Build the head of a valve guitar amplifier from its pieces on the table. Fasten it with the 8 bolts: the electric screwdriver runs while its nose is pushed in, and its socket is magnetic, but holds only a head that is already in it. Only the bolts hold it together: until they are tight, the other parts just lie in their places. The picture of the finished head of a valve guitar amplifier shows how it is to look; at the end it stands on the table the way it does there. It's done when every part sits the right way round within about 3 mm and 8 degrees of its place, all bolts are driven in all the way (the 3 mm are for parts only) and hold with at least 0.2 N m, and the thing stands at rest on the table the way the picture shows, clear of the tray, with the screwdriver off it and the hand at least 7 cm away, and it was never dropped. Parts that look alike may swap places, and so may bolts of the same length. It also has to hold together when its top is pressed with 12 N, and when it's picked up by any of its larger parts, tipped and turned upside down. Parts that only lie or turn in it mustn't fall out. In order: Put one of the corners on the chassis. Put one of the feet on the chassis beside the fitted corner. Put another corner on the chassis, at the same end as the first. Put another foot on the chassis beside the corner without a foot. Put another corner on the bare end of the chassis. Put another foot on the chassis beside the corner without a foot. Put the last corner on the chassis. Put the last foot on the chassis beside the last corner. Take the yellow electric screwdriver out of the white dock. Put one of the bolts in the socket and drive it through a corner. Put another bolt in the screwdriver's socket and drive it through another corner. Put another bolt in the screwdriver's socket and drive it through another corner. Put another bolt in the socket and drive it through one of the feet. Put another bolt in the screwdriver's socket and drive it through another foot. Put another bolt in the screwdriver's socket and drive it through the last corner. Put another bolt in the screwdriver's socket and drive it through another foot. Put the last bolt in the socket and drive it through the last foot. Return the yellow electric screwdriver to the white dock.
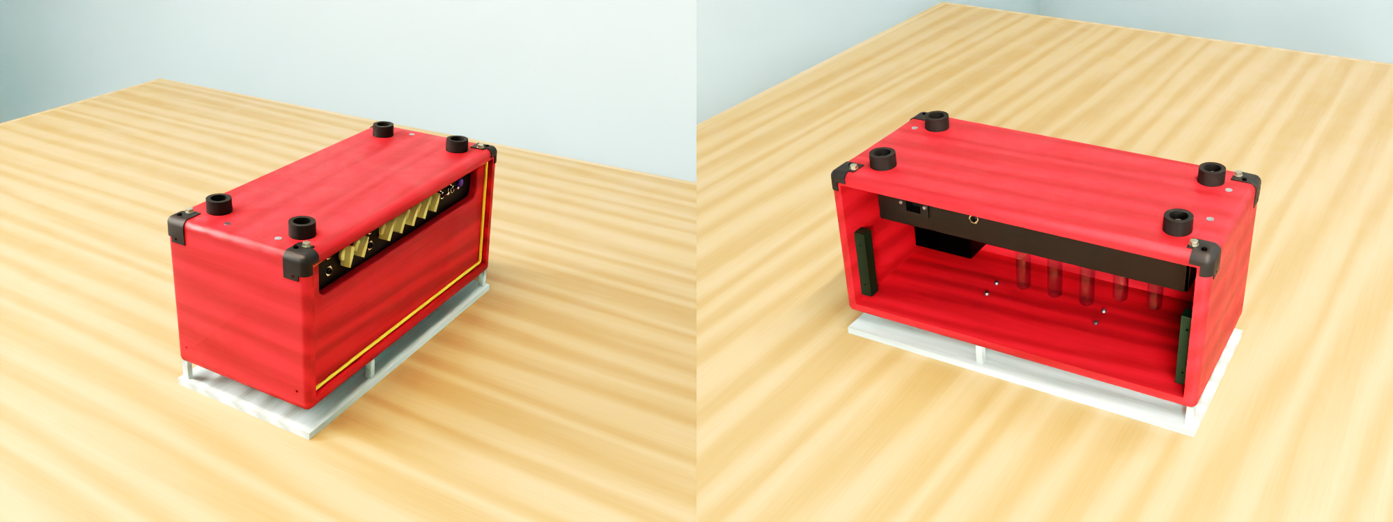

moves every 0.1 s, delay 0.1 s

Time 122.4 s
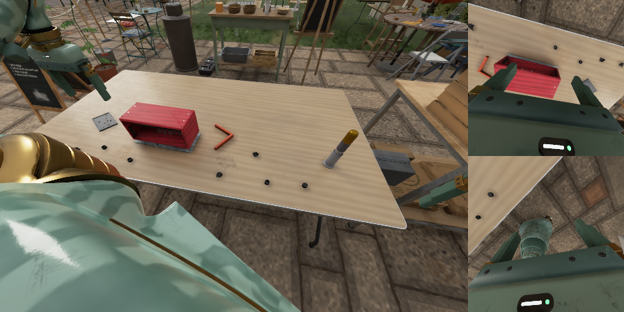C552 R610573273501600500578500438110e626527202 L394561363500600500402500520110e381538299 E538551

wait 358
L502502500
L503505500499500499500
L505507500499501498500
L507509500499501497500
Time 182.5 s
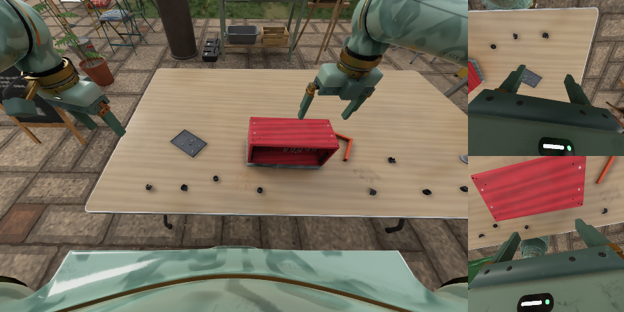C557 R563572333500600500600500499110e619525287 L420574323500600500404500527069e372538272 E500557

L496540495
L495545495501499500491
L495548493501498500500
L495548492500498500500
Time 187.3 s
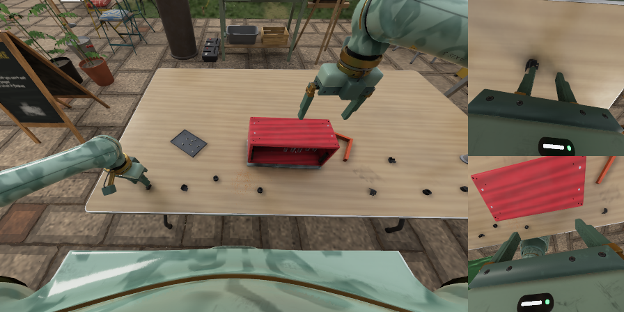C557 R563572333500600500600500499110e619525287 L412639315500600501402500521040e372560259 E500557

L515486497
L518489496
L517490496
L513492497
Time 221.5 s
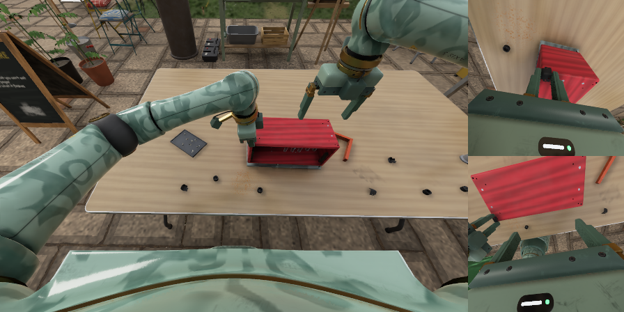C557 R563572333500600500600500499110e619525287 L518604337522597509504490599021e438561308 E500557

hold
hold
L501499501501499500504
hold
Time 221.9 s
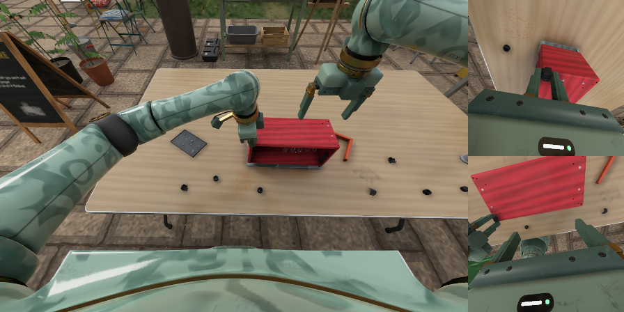C557 R563572333500600500600500499110e619525287 L519604337522597509504490599021e439560308 E500557

hold
L500500499
hold
L500499500
L500498500500500500505
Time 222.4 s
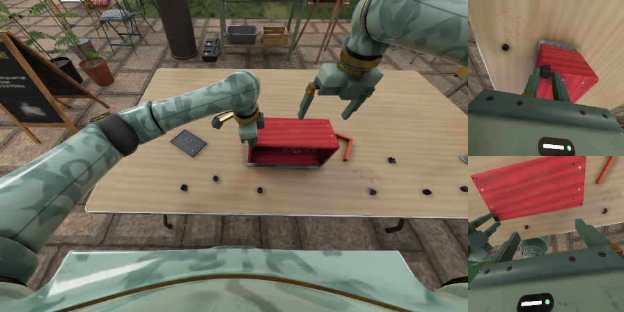C557 R563572333500600500600500499110e619525287 L519604337522597510503489599025e439560308 E500557

L500497499
L499495499500500500512
L499491499
L498487499500500500518
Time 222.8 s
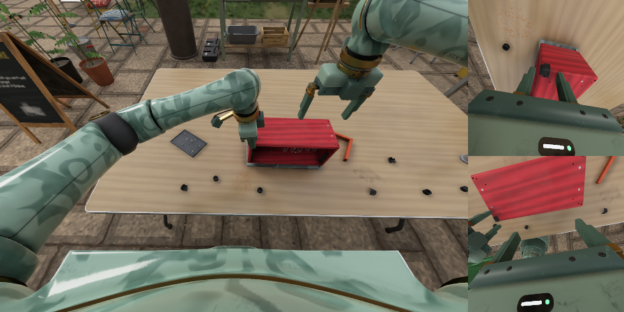C557 R563572333500600500600500499110e619525287 L519602337522597510503489599042e439560308 E500557

L499484499
L499484499
hold
L500497500
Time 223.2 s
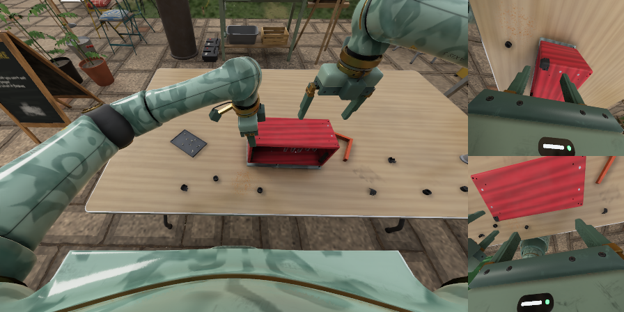C557 R563572333500600500600500499110e619525287 L518596337522597510503489599060e438556309 E500557

L500499500
hold
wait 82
L499500499500501500497
L496500496500502500496
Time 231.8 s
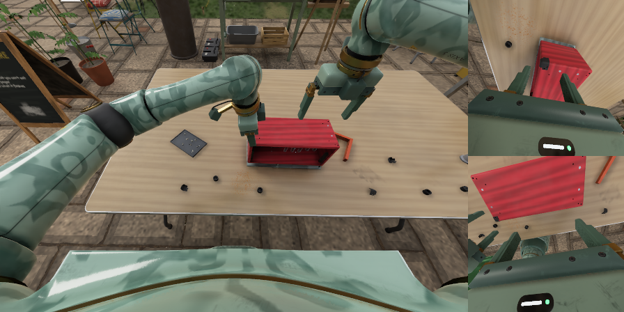C557 R563572333500600500600500499110e619525287 L518596337522597510503489599060e438555309 E500557

L491501492499504502500
L482505488499508504497
L475510486499512505500
L471518483499514507497
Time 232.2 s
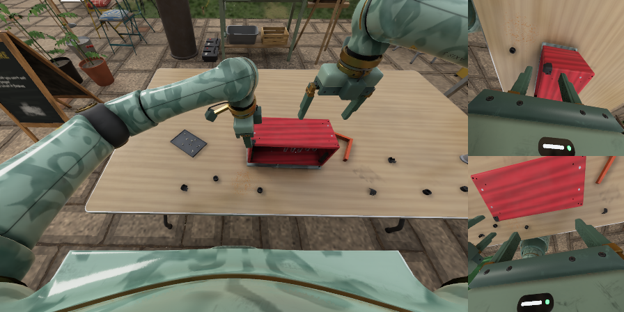C557 R563572333500600500600500499110e619525287 L514597334520598508510490599053e435556309 E500557

L470525480499515508500
L470531480498514507497
L471534481498514507500
L472537483499513507500e484523486
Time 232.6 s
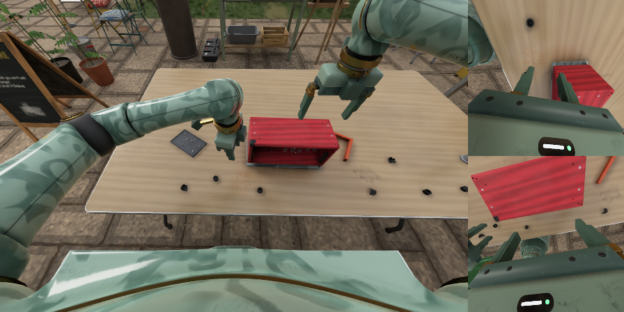C557 R563572333500600500600500499110e619525287 L502607326511599503531494595047e425560306 E500557

L474539485499511506500
L479537488499509505500
L484532491499508504500
L489525493499506503503
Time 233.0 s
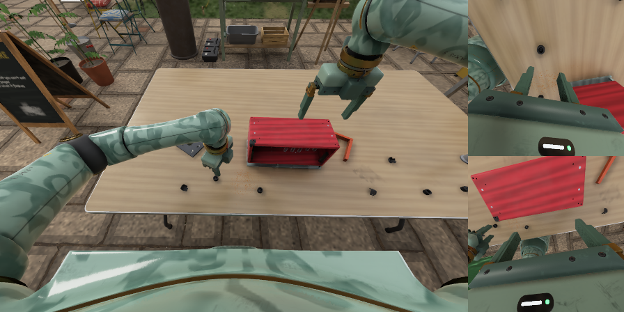C557 R563572332500600500600500499110e619525287 L491623320503600500548498588047e419569300 E500557

L493517495
L496508497500501500497
hold
L500500500
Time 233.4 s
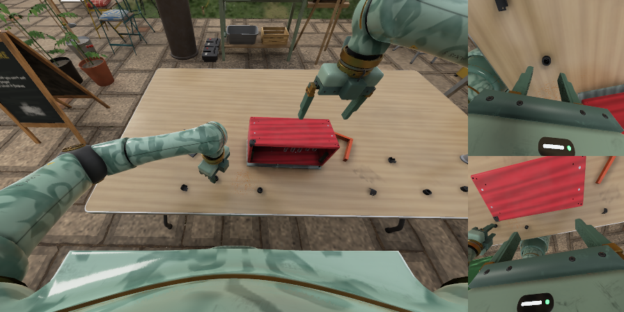C557 R563572332500600500600500499110e619525287 L487631318500600499553500585047e417573297 E500557

hold
hold
hold
L500499499500500500503
hold
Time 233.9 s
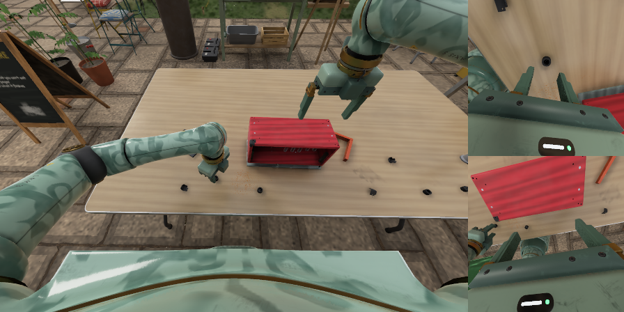C557 R563572332500600500600500499110e619525287 L487632318501600499553500585047e417573297 E500557

L500500499500500500497
L500500500
hold
hold
hold
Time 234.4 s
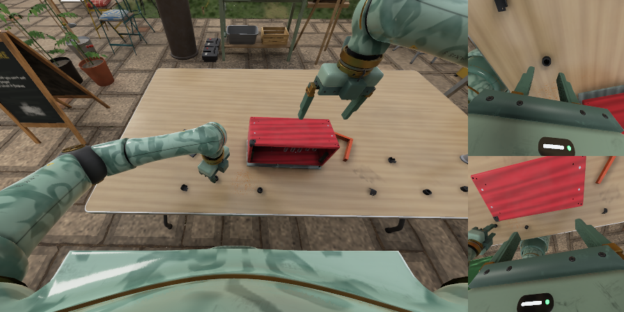C557 R563572332500600500600500499110e619525287 L487632318501600499553500585046e417573297 E500557

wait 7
L499501500500500500493
L498505500
L496511501501500500493
L494516503
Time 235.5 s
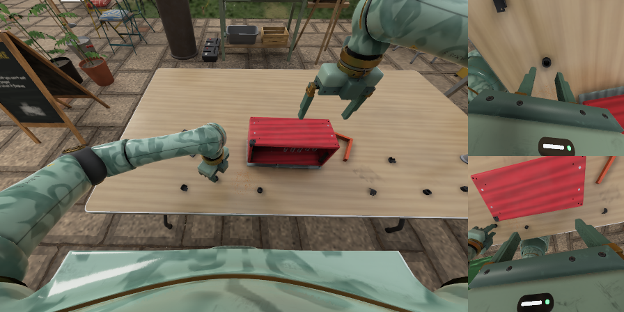C557 R563572332500600500600500499110e619525287 L487633318501600499553500585032e417574296 E500557

L493517503
L496515501
L499511500
L501507499
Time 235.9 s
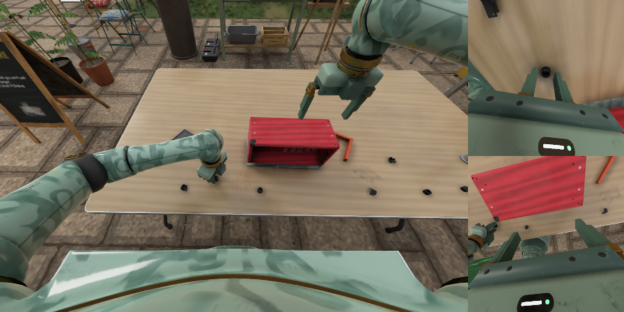C557 R563572332500600500600500499110e619525287 L485640319500600500553500585032e417577294 E500557

L500503500
hold
hold
L500500499500500500491
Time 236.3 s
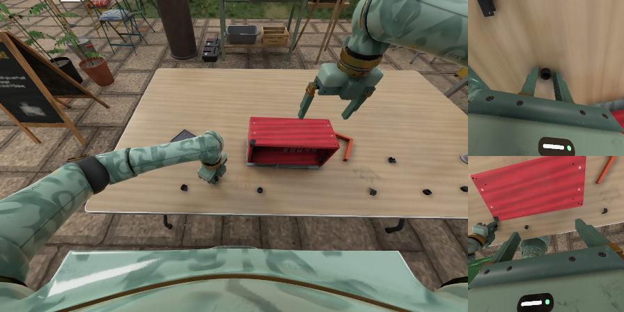C557 R563572332500600500600500499110e619525287 L485642319500600500553500585032e417578293 E500557

hold
hold
hold
L500499500500500500495
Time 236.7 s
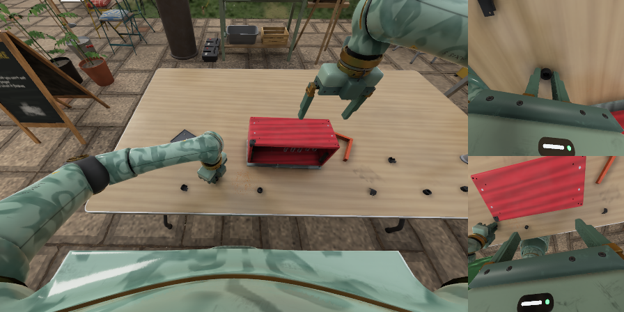C557 R563572332500600500600500499110e619525287 L485642319500600500553500585023e417578293 E500557

hold
hold
hold
L500500500500500500497
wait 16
L500499499
R505500497 L500496499
